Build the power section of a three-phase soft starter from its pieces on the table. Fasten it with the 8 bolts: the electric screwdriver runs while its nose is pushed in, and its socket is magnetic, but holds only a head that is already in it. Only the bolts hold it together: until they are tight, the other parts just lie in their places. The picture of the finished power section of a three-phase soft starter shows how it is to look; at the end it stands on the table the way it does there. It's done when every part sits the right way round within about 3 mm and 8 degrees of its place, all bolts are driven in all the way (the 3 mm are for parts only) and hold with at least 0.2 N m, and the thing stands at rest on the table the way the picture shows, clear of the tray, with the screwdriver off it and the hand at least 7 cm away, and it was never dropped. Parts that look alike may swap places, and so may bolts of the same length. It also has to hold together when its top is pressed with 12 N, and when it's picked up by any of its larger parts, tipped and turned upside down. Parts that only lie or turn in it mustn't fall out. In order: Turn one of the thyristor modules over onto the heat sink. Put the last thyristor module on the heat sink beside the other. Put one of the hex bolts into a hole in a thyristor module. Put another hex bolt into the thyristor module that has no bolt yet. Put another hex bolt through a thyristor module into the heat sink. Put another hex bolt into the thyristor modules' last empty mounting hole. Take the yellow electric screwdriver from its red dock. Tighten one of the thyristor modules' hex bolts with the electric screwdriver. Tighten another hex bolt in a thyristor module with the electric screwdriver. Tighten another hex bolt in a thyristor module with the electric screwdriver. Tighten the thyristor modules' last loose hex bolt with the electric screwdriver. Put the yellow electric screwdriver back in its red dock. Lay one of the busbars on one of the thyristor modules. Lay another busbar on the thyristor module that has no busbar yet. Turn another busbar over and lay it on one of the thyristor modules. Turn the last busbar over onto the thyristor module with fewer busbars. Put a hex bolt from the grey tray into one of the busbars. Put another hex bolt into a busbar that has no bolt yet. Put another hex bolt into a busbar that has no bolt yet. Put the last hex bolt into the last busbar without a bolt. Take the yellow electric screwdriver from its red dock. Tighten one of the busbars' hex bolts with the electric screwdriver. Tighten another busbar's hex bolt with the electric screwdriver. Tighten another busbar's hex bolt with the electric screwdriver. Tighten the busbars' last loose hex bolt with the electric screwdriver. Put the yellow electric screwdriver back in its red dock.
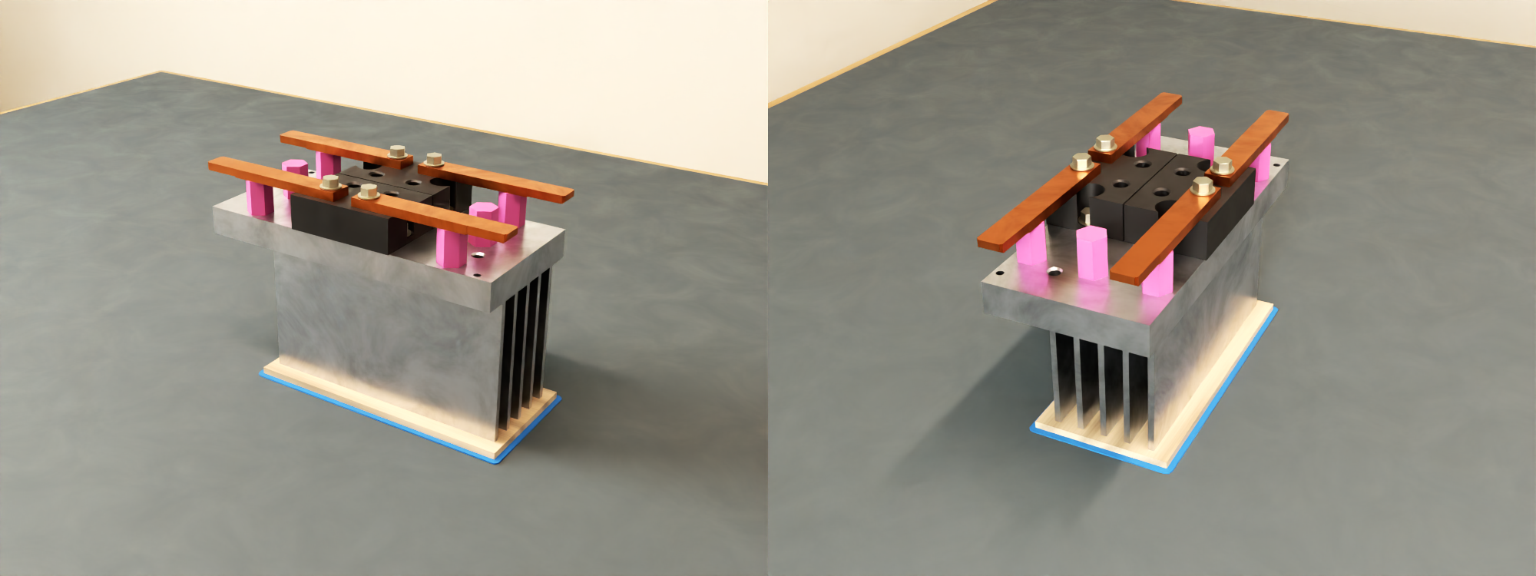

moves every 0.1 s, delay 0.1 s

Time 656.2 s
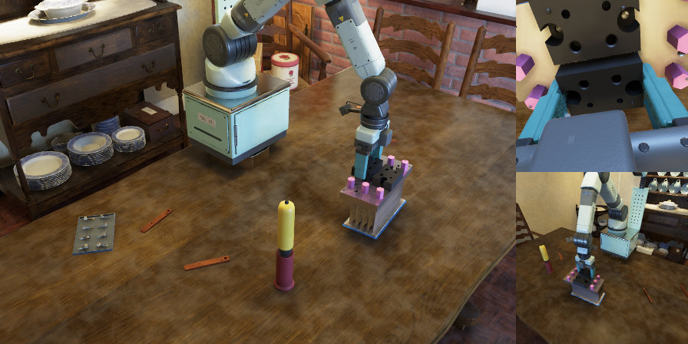C533 R569685531500600500442500419077e525562556

R503503498
R503503498
R502503498
R500502499
R500502500
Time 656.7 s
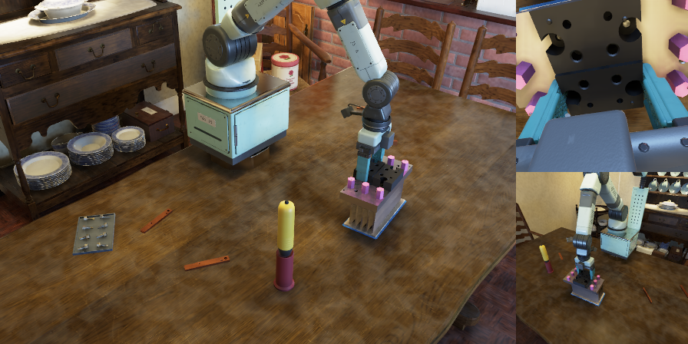C533 R570687530500600500442500419077e527563555

R500503500
hold
R500500500
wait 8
R500500500500500500514
R500500500500500500509
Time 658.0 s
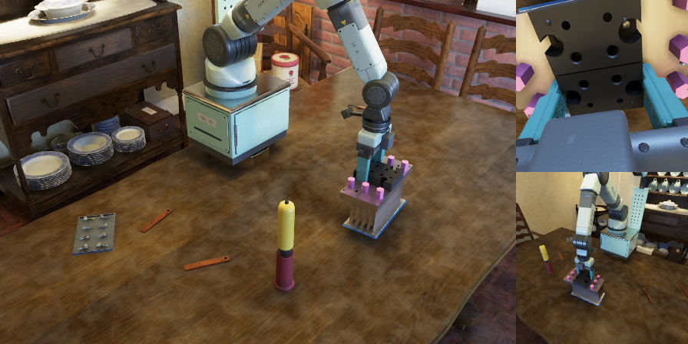C533 R570687530500600500442500419077e527564555

hold
hold
hold
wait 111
R500493500
R500484499500500500496
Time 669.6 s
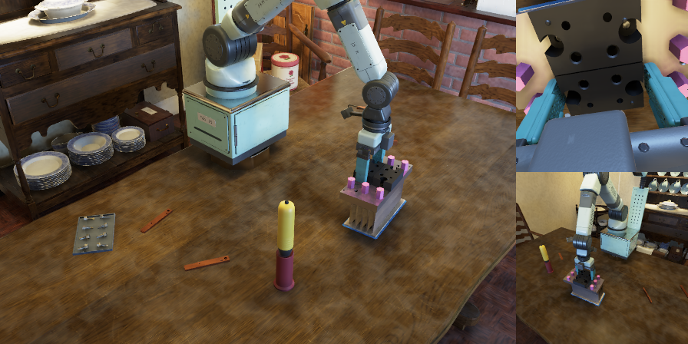C533 R570687530500600500442500419086e527564555

R496472494500499500500
R490464487500498500500
R481464477500497500500
R473470467500495500493
R468478463500494500500
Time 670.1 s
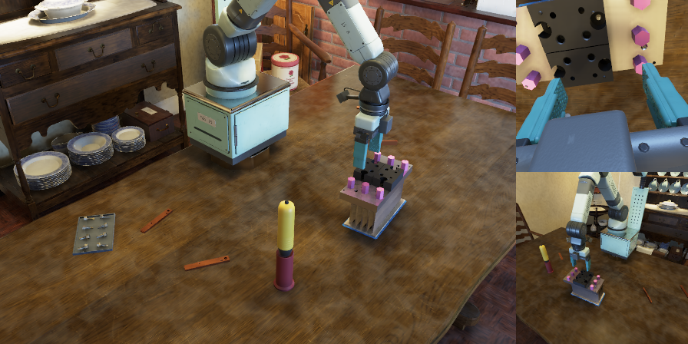C533 R564671523500600500445500417075e518556557

R467482463501494500500
R464484464500494501500
R461486465500494501494
R459489467500494500500
R458492468500494500500
